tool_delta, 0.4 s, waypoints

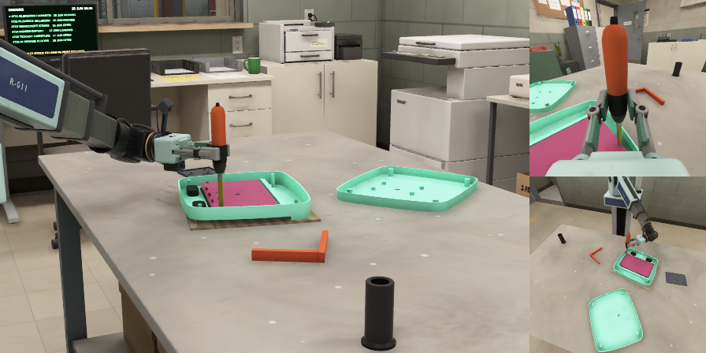R -101 320 1556, 89 -1 -45, -45 0 -89, 30. Base. Camera 473, 0 23 97, 100 1 0

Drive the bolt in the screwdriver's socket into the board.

R498503502500499500470 B500500500
